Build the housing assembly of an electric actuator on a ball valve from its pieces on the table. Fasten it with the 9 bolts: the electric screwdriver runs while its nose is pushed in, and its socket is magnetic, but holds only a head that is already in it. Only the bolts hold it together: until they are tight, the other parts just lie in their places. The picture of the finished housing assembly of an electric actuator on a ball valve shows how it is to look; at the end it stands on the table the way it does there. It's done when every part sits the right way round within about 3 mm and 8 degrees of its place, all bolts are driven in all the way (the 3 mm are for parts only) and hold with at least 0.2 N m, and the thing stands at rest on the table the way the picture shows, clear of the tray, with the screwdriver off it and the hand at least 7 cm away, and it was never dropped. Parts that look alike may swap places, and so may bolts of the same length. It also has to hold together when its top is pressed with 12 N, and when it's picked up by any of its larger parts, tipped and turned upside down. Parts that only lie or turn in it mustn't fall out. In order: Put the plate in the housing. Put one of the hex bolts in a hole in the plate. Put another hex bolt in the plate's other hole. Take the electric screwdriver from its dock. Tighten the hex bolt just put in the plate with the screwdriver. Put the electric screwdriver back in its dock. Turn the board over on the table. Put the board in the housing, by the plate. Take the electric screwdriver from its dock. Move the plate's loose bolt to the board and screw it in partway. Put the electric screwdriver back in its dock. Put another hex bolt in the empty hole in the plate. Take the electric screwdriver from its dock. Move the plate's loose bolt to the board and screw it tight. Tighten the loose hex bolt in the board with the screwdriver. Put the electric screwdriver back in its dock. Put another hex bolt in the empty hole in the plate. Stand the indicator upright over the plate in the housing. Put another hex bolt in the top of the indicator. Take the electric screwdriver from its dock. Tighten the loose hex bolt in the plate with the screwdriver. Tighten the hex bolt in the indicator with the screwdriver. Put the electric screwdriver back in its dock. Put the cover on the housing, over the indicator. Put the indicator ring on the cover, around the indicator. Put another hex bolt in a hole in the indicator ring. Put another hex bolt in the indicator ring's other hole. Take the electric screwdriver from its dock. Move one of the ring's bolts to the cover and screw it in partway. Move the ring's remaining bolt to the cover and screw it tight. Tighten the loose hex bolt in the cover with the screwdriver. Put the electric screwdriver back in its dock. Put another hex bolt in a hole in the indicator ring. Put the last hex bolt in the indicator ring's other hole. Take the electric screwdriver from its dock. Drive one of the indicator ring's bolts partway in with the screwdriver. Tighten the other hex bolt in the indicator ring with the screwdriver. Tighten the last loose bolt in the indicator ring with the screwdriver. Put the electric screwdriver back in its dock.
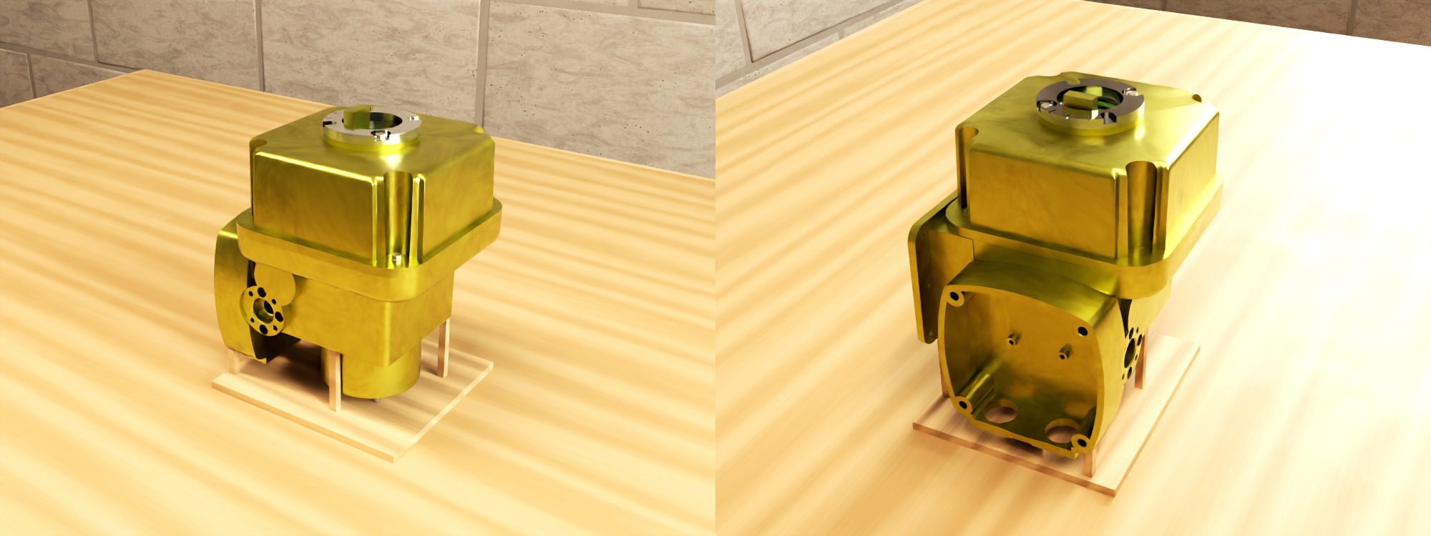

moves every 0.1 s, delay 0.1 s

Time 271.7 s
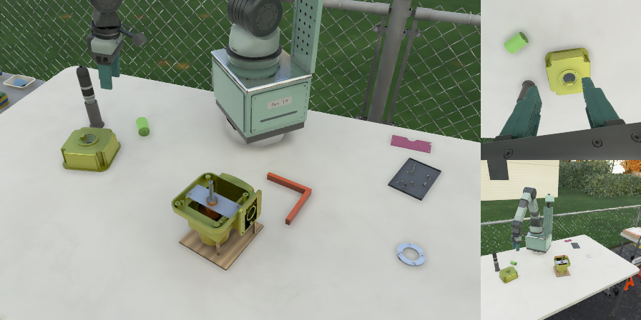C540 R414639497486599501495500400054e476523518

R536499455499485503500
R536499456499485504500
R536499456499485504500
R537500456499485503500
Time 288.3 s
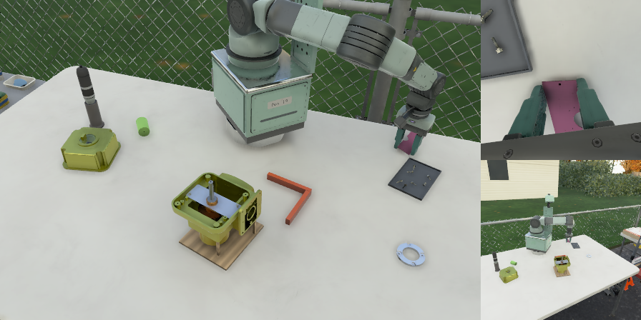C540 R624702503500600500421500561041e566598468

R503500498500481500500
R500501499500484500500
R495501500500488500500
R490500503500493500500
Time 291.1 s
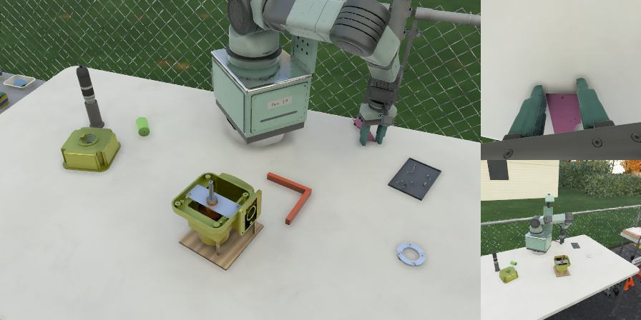C540 R600702513500600500402500481041e561588466

R505500501500481500500
R506500501500480500500
R505500502500480500500
R504501502500480500500
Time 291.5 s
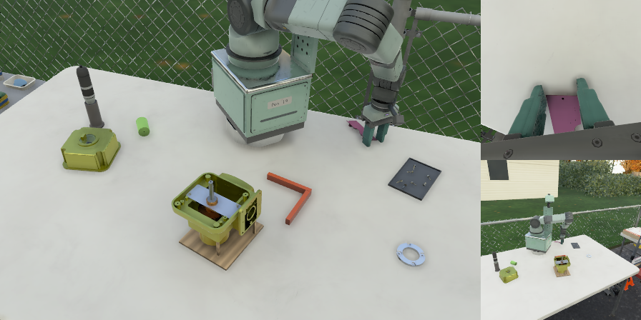C540 R602702513500600500411500454041e563588468

R504501503500481500500
R505500503500480500500
R504500503500481500500
R504500502500484500500
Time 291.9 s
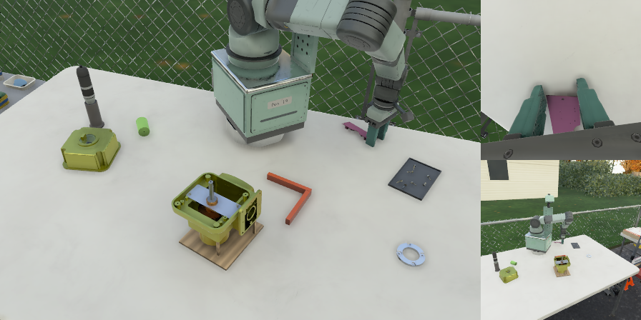C540 R604702514500600500428500431041e565587469

R503500503500487500500
R502500502500491500500
R501500501500495500500
hold
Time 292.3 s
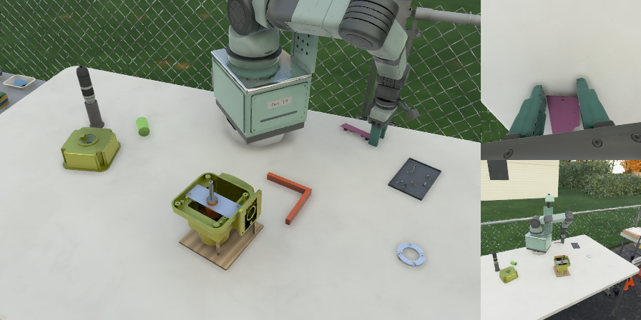C540 R605702515500600500441500420042e566587470

hold
hold
hold
Re490518487
R500500500500500500512
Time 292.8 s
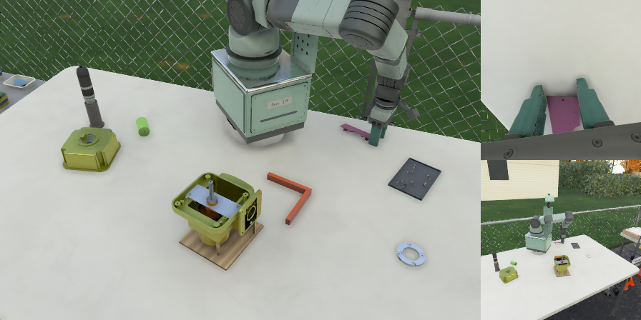C540 R605702515500600500441500419041e566587470

hold
hold
hold
hold
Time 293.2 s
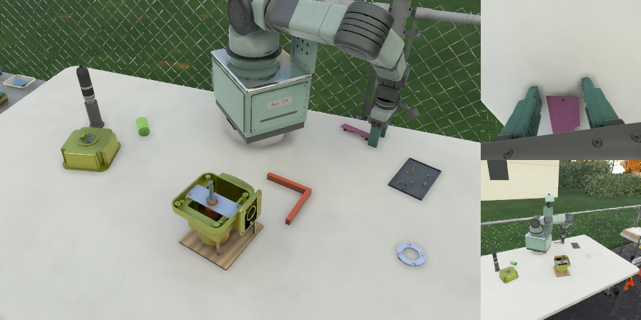C540 R605702515500600500441500419053e563591467

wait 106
R500498500
R500493500
R500489500500502500503
R499487499499505501503
R499489498498510502496
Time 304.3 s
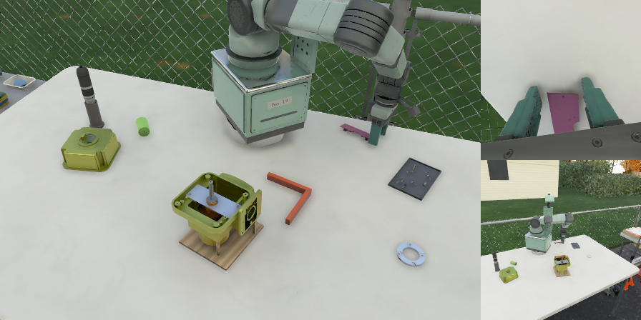C540 R605699515500600500440500420053e563589467

R499492498496515503500
R498495499496518504490
R498496499496519505500
R498496498497519505497
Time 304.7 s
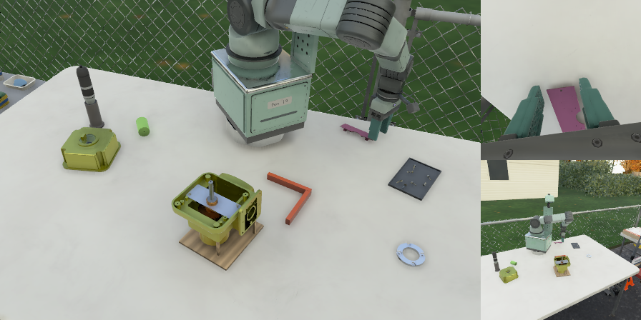C540 R604696515495600496426494433046e564586469

R498496498497519505500
R498496499497519505497
R497496500497519505500e503501502
R497496499498519505497
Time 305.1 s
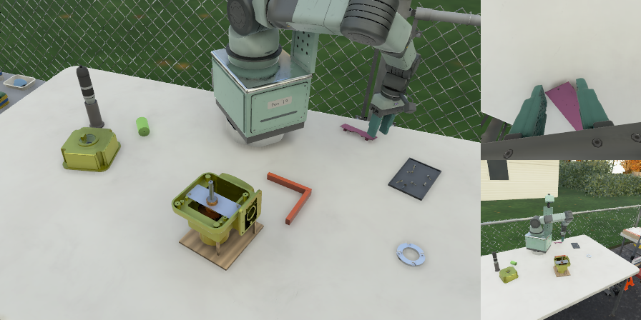C540 R603694514487599494411485456040e567585472

R498496499498519505500
R498496499499518506497
R497496500499518506500
R497496500499519506497
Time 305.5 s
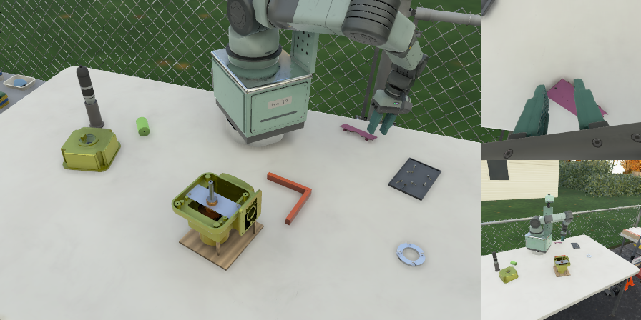C540 R602692514478597496404478482034e567586472

R497496500500519506500
R497497499500519506497
R497497499500519505500
R497498499501519505500
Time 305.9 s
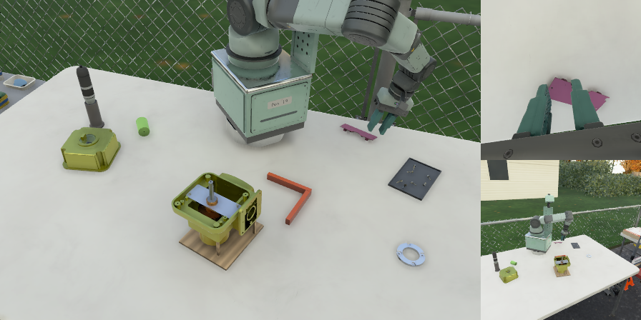C540 R601691514469595503405469508028e567586472

R497498499502519505500
R497499499502519506496e493508492
R497499500502519506500
R497500500503518505500
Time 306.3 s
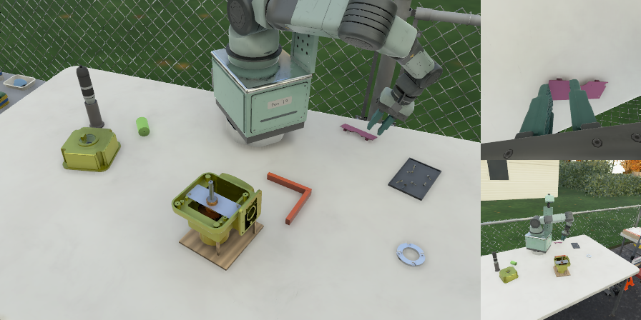C540 R600690513465592514414462533024e565588469

R497500499503518505500
R497500499503519505495
R498500499503519504500
R498500499504519504500
